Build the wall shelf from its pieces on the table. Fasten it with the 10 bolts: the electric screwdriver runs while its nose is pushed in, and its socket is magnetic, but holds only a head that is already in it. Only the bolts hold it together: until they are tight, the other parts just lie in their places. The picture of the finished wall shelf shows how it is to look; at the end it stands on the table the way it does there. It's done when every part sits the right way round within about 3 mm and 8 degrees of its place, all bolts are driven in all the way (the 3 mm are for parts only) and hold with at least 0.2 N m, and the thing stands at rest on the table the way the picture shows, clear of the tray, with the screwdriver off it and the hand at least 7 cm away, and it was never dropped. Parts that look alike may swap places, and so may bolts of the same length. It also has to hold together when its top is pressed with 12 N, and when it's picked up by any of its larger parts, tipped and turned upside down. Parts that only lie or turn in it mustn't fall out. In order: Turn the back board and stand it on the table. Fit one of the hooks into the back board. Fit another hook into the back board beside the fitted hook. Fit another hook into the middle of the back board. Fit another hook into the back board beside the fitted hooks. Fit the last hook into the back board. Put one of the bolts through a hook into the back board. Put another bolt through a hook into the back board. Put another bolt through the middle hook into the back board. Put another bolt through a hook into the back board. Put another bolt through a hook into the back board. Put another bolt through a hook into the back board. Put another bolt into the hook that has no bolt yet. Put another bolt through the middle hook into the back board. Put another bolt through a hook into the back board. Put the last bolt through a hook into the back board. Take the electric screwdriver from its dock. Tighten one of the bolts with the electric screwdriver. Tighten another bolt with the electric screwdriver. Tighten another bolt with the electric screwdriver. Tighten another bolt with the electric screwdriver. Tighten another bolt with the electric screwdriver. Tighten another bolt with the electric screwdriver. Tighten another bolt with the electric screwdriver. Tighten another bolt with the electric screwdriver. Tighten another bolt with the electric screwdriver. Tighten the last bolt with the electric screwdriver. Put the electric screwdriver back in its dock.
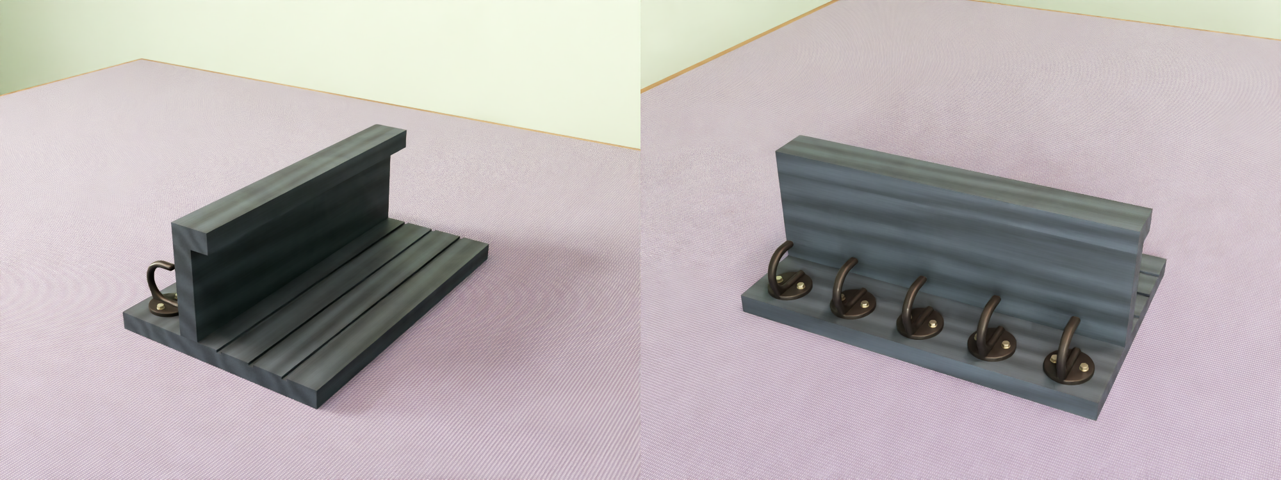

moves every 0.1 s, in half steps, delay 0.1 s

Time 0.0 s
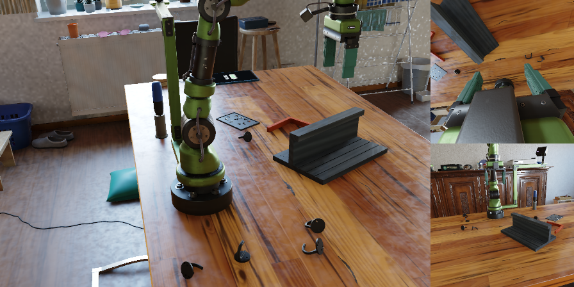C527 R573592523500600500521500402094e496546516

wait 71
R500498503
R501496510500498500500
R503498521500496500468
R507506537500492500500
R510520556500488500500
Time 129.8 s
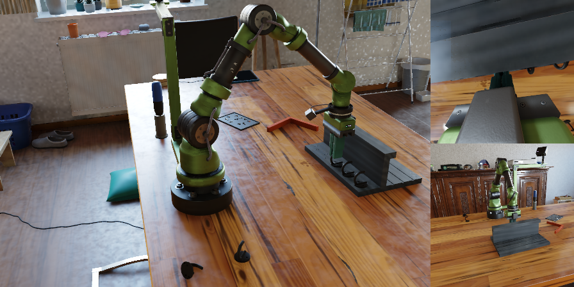C527 R583665547499600500530501405006e524559534

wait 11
R499504499
R500500500500500500515
R500500500500500500514
hold
hold
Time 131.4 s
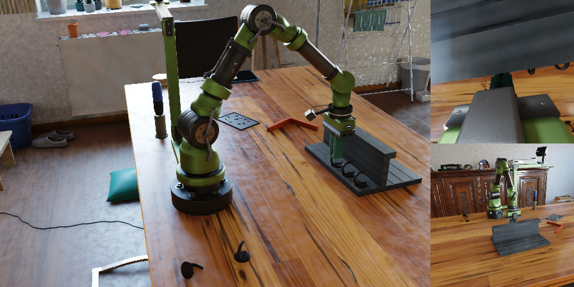C527 R583666547500600500530500405010e524560534

hold
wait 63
R500498500
R500494500
R500486497
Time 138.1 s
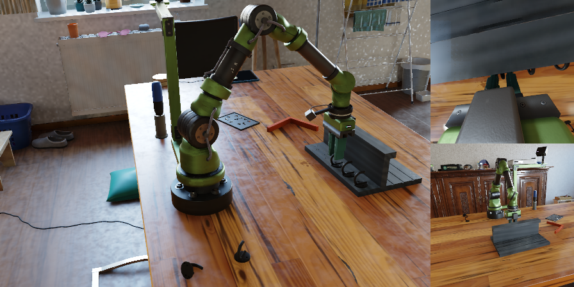C527 R583666547499600500530500405020e524560534

R499472493499500501500
R496458487
R487448474500502503500
R478444455500502506500
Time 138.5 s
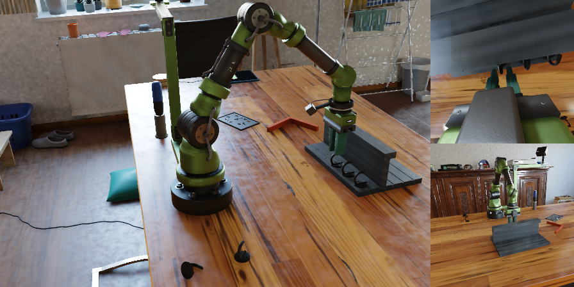C527 R583660546499600500530500405020e521557532

R468444435498502507500
R460448420497502508500
R456454416497502508500
R454458414498502510500
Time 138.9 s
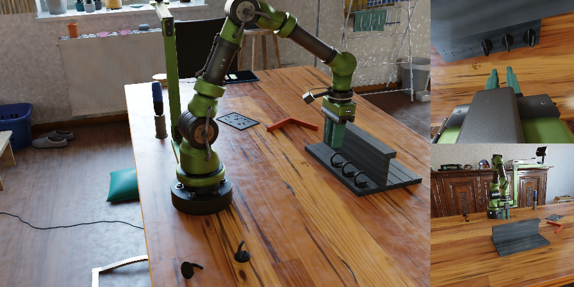C527 R576648533495600499528501404020e512552525

R456460410498502510500
R460462409497502508500
R459464410497502508500
R460466412498502510500
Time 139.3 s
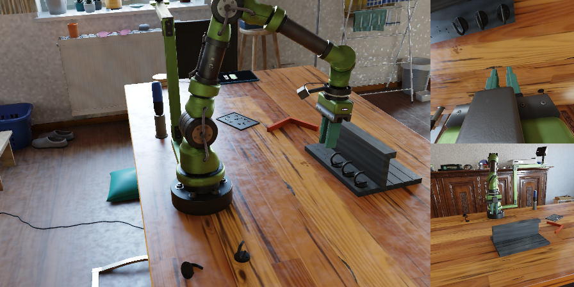C527 R567639515489599498527501404020e503548519

R459468410498502510500
R456466410495502510500
R455466409495502510500
R457470406497502508500
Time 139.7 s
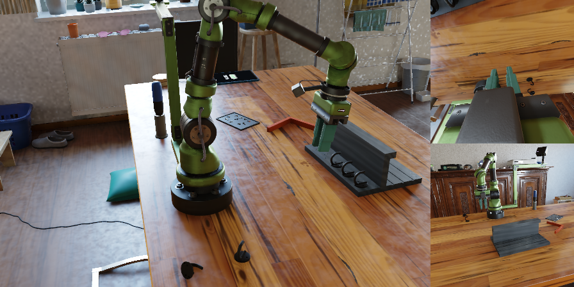C527 R558632496483598497525501403020e498547515

R458472403497502508500
R456472405497502508500
R456474405497500508500
R456478405497500508500
